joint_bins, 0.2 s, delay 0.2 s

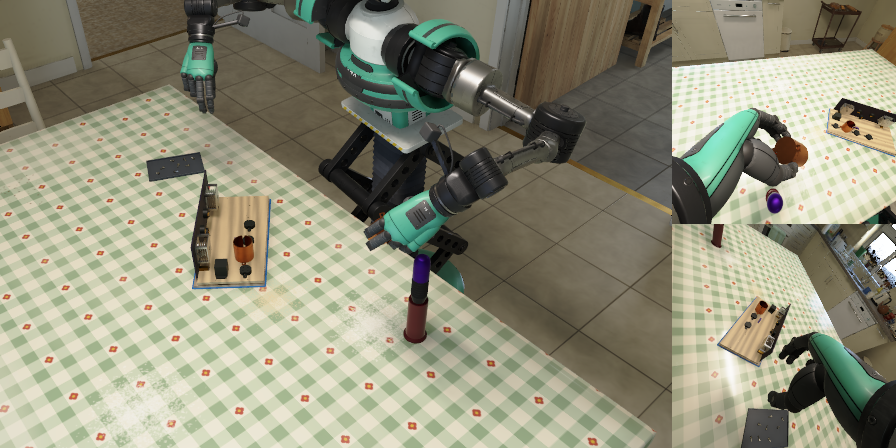R joints 60 76 -41 127 95 -68 -8, 421 -191 238, 0 0 -100, 58 82 0, 53, tips 15 13 125, 24 81 125, 6 81 126, -10 40 66, -21 39 59. L joints 121 102 -96 88 121 -81 8, 405 494 297, -11 -63 -77, -98 -6 19, 37, tips 15 -20 124, 24 -72 125, 6 -73 125, -10 -43 56, -22 -42 51. Torso joints 229. Base. Camera 989 1219 1069, -43 -64 -63, -83 56 -1

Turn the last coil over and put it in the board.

126 124 127 121 132 129 143 157 128 127 128 128 129 128 128 129 128 128 128 128 128 128 128 120 128 124 151 135 151 151 61 128 128 128 128 128 128 128 128 128 128 128 128 128 128 128 128 128 128 128
